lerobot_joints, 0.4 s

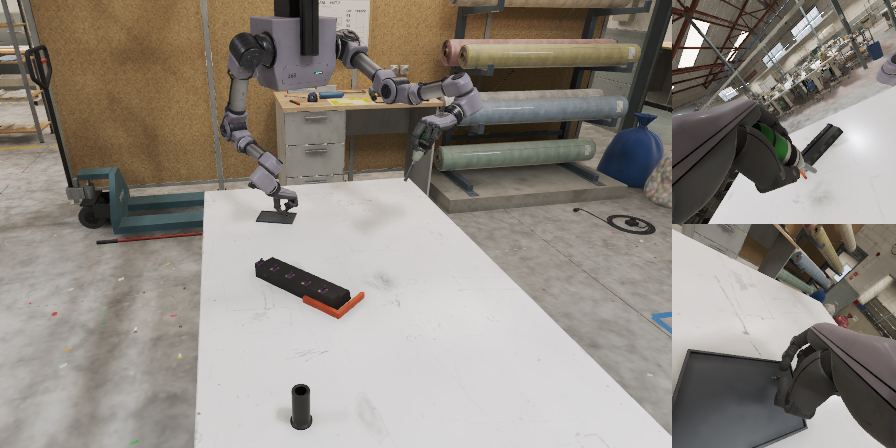R joints -30 1 113 43 -90 -108, 158 -153 17, 5 12 -99, -24 97 10, 0, tips 15 36 108, 22 57 110, 5 43 74, -11 40 66, -27 37 59. L joints 64 -2 45 64 -101 -75, 650 50 382, -5 -43 -90, 7 90 -44, 29, tips 15 -21 124, 22 -65 125, 5 -64 125, -12 -43 56, -28 -40 51. Torso joints 563. Base. Camera 1629 -1036 831, -71 55 -45, 60 80 2
{"right_j1.pos": -30.5, "right_j2.pos": 0.8, "right_j3.pos": 112.8, "right_j4.pos": 43.2, "right_j5.pos": -90.2, "right_j6.pos": -107.9, "right_grip.pos": 0, "right_thumb_x.pos": 15.1, "right_thumb_y.pos": 35.9, "right_thumb_z.pos": 108.1, "right_index_x.pos": 21.8, "right_index_y.pos": 57.2, "right_index_z.pos": 109.6, "right_middle_x.pos": 5.0, "right_middle_y.pos": 43.5, "right_middle_z.pos": 74.2, "right_ring_x.pos": -11.3, "right_ring_y.pos": 39.7, "right_ring_z.pos": 66.1, "right_little_x.pos": -27.0, "right_little_y.pos": 37.2, "right_little_z.pos": 59.3, "left_j1.pos": 63.5, "left_j2.pos": -2.2, "left_j3.pos": 44.6, "left_j4.pos": 63.9, "left_j5.pos": -101.3, "left_j6.pos": -74.6, "left_grip.pos": 30, "left_thumb_x.pos": 15.0, "left_thumb_y.pos": -20.6, "left_thumb_z.pos": 124.0, "left_index_x.pos": 22.0, "left_index_y.pos": -64.7, "left_index_z.pos": 125.0, "left_middle_x.pos": 5.0, "left_middle_y.pos": -64.1, "left_middle_z.pos": 124.6, "left_ring_x.pos": -11.8, "left_ring_y.pos": -42.6, "left_ring_z.pos": 55.7, "left_little_x.pos": -27.7, "left_little_y.pos": -39.8, "left_little_z.pos": 51.0, "t1.pos": 562.9, "forward.pos": 0.0, "left.pos": 0.0, "turn_left.pos": 0.0}

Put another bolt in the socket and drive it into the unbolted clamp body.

{"right_j1.pos": -30.3, "right_j2.pos": 1.1, "right_j3.pos": 110.8, "right_j4.pos": 43.4, "right_j5.pos": -88.6, "right_j6.pos": -109.1, "right_grip.pos": 0, "right_thumb_x.pos": 15.2, "right_thumb_y.pos": 36.0, "right_thumb_z.pos": 108.1, "right_index_x.pos": 21.6, "right_index_y.pos": 57.3, "right_index_z.pos": 109.6, "right_middle_x.pos": 5.0, "right_middle_y.pos": 43.5, "right_middle_z.pos": 74.3, "right_ring_x.pos": -11.4, "right_ring_y.pos": 39.7, "right_ring_z.pos": 66.2, "right_little_x.pos": -27.2, "right_little_y.pos": 37.2, "right_little_z.pos": 59.4, "left_j1.pos": 63.6, "left_j2.pos": -2.2, "left_j3.pos": 44.5, "left_j4.pos": 63.9, "left_j5.pos": -101.4, "left_j6.pos": -74.5, "left_grip.pos": 14, "left_thumb_x.pos": 18.4, "left_thumb_y.pos": -52.5, "left_thumb_z.pos": 113.8, "left_index_x.pos": 20.1, "left_index_y.pos": -44.9, "left_index_z.pos": 117.8, "left_middle_x.pos": 5.0, "left_middle_y.pos": -46.8, "left_middle_z.pos": 116.3, "left_ring_x.pos": -11.6, "left_ring_y.pos": -42.7, "left_ring_z.pos": 55.6, "left_little_x.pos": -27.5, "left_little_y.pos": -39.9, "left_little_z.pos": 50.9, "t1.pos": 563.1, "forward.pos": 0.1, "left.pos": -0.1, "turn_left.pos": 0.0}
